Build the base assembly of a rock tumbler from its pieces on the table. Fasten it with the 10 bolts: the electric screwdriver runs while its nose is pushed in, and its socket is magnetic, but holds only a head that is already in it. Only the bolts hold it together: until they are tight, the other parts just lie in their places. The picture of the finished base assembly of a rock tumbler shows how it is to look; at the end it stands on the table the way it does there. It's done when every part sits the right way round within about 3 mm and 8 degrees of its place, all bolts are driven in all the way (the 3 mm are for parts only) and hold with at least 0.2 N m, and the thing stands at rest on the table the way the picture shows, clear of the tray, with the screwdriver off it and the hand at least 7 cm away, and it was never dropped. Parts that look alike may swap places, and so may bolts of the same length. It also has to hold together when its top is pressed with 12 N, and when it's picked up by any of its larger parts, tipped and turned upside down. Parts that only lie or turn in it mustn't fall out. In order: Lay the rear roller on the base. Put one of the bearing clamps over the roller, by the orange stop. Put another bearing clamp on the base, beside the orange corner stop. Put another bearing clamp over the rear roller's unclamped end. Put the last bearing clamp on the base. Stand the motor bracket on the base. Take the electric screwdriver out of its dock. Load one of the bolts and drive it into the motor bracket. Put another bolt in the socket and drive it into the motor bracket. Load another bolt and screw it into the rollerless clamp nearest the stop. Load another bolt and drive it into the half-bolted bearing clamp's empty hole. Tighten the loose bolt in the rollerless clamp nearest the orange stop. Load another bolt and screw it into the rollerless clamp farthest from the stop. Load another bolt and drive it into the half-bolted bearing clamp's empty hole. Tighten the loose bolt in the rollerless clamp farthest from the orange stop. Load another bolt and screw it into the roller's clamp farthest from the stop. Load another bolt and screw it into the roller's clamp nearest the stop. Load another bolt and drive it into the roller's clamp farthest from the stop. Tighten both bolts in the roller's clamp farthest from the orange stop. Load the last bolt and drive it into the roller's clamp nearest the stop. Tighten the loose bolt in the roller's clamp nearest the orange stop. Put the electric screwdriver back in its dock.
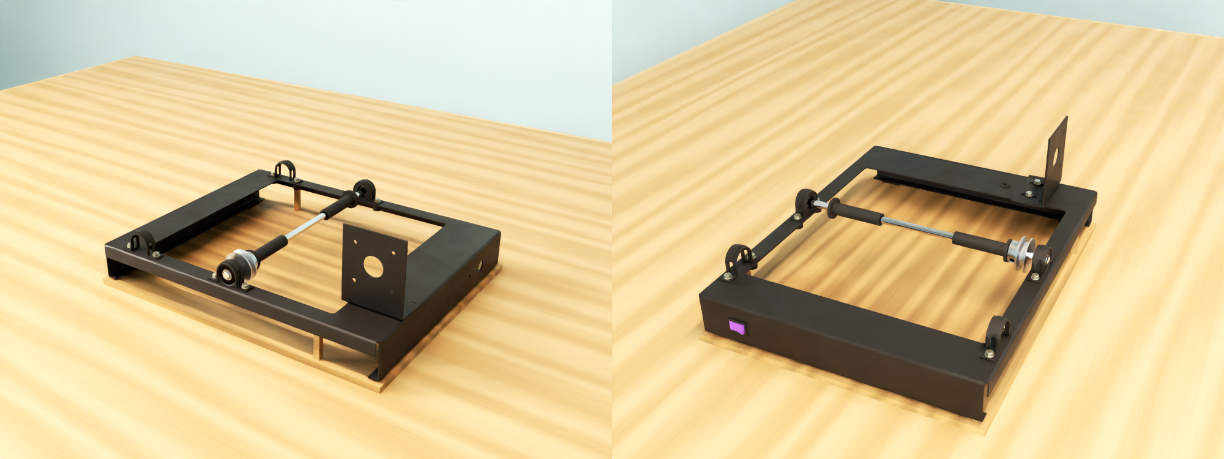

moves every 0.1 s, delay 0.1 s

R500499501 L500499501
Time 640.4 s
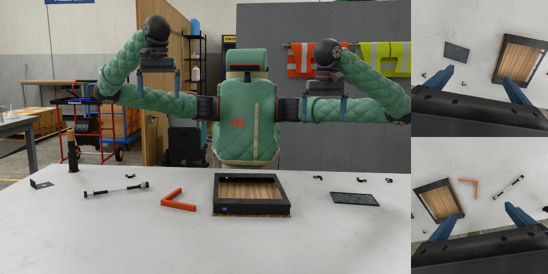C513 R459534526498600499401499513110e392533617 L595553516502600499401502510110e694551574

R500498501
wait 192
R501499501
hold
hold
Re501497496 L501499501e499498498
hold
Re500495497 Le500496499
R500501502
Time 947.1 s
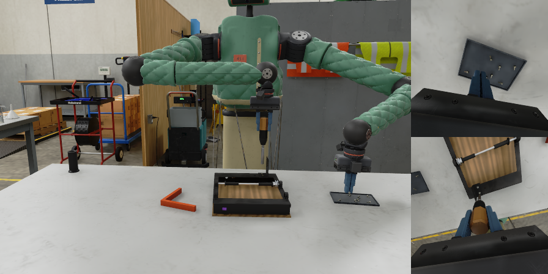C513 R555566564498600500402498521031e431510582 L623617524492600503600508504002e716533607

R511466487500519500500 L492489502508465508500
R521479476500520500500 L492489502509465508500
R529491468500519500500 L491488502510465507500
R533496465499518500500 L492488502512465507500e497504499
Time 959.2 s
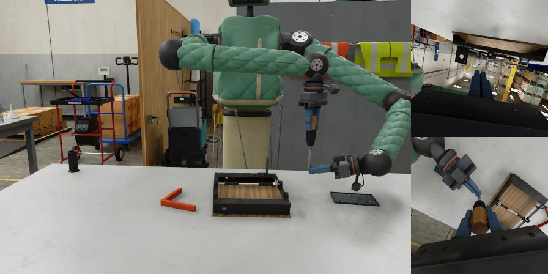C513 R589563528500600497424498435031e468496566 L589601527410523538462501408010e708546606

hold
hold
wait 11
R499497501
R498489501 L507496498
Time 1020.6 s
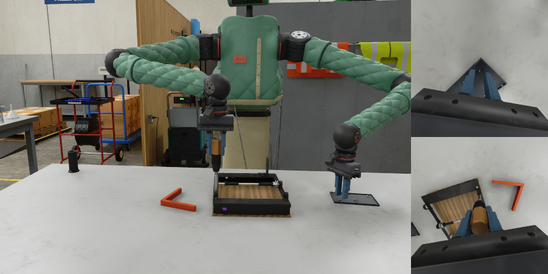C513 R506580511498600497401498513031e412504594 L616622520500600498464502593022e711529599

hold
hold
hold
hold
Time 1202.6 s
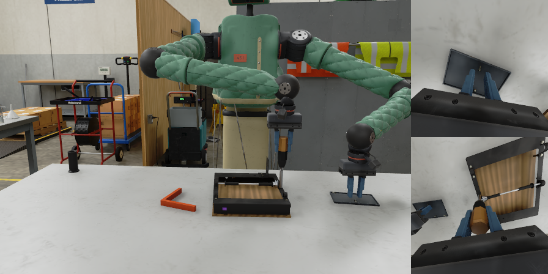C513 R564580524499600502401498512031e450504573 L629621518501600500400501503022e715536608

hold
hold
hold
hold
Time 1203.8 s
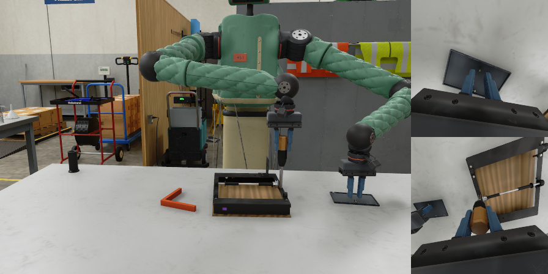C513 R564578524499600501401498513031e449506573 L629622518501600500400501503022e715536608

R499477501
R499478501
R499483501
R500490501 L499499501
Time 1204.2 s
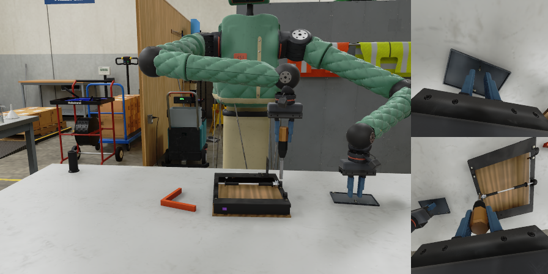C513 R564570524498600501401498512031e448502573 L629621518501600500400501503022e715536608

hold
R499497501
R499497501
hold
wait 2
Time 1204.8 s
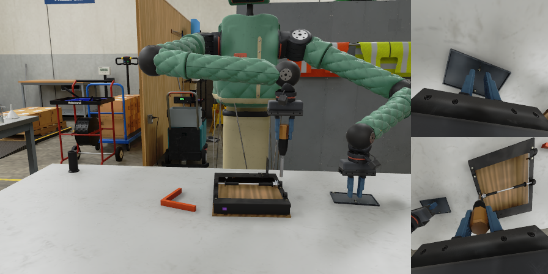C513 R564570523498600501401498512031e448501573 L629622518501600500400501503022e715536608

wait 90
L499498501500500500491
L499500500499497500500
L499503499499491500500
L499503500500491500500
L499501500500495500500
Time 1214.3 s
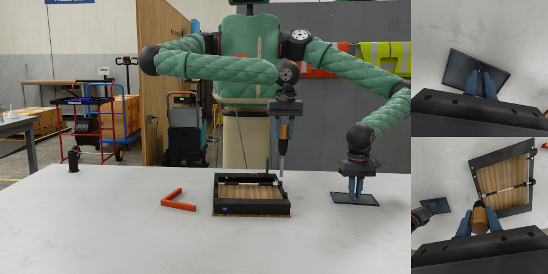C513 R564570523498600501401498512031e448502573 L629623517501600499400501495013e714537608

hold
hold
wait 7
L500499502
L500501502
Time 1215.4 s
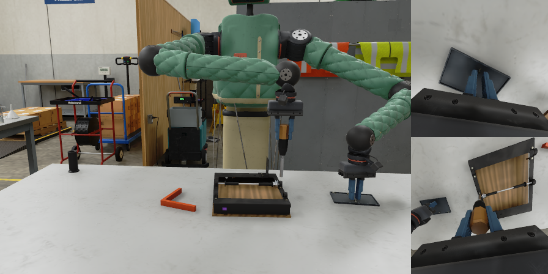C513 R564570523498600501401498512031e448501573 L629623517501600499400501493013e714537608

L500503501
L499503501
L499502501
L499501501e495502493
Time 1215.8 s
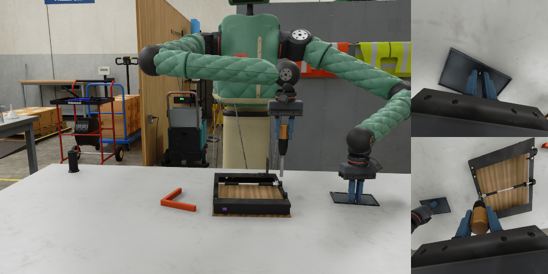C513 R564570523498600501401498512031e448501573 L629625517501600499400501493013e714538608

L499500501
hold
hold
hold
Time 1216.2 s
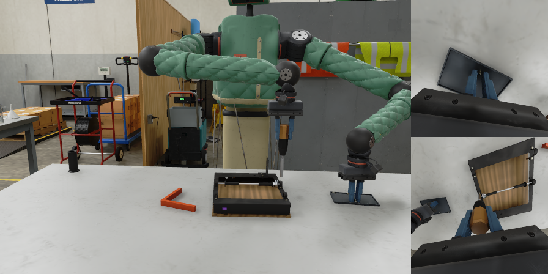C513 R564570523498600501401498512031e448502573 L629625517501600499400501493013e714537608

hold
L500500501500500499497
hold
L499500501500500500500
L500500501500500500497
hold
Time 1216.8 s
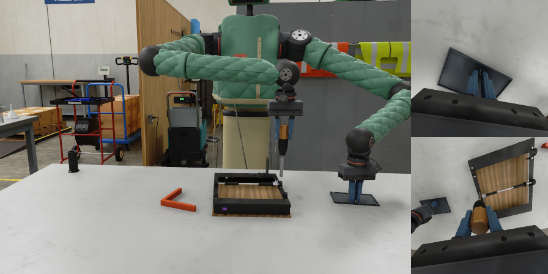C513 R564570523498600501401498512031e448502573 L629625517501600499400501493006e714537608

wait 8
L500499501
L500496502
L501492503
L504492506
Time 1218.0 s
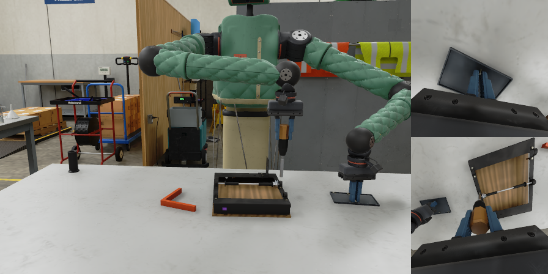C513 R564570523498600501401498512031e448502573 L629624518502600499400502493006e714537608

L506495511
L506499511
L504501508
L502503504
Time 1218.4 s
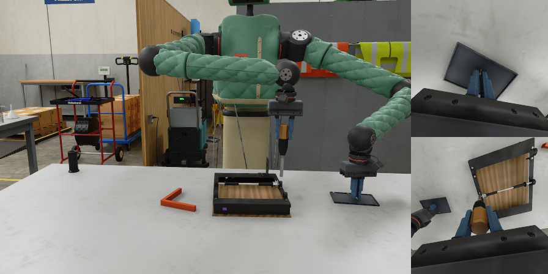C513 R564570524498600501401498512031e448502573 L632624521502600499400502493006e717535611

L500503502
L499502501
hold
hold
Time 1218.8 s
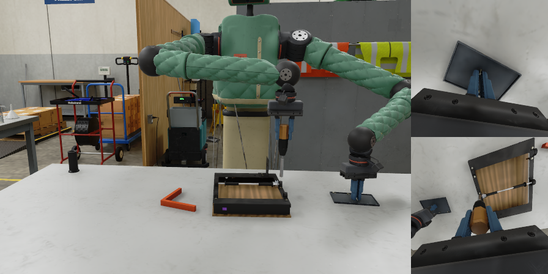C513 R564570524498600501401498512031e448502573 L632625521502600499400502493006e717536611

hold
hold
L499499501500500500506
hold
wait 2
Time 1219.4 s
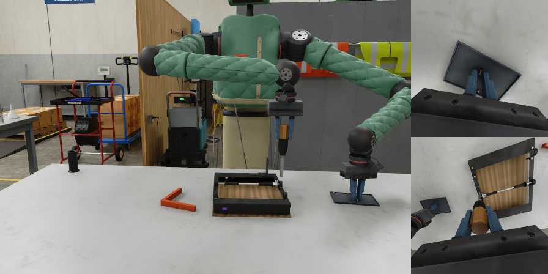C513 R564570523498600501401498512031e448502573 L632625521502600500400501493012e717536611

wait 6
L499497500
L500492497
L500489493500500500503
L500490490
L500493491500500500496
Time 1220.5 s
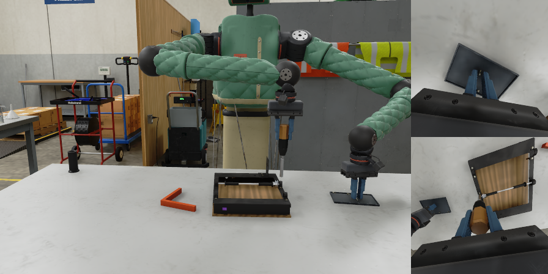C513 R564570523498600501401498512031e448502573 L632623519501600500400501493015e716535610

hold
L500497499
hold
hold
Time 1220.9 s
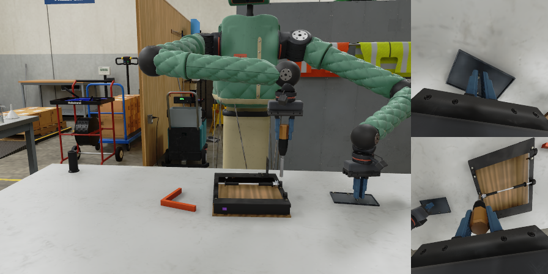C513 R564570524498600501401498512031e448502573 L632622517501600500400501493010e716535609

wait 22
L499499501
L499502502499502500500
L499504502
L499503501500502500500
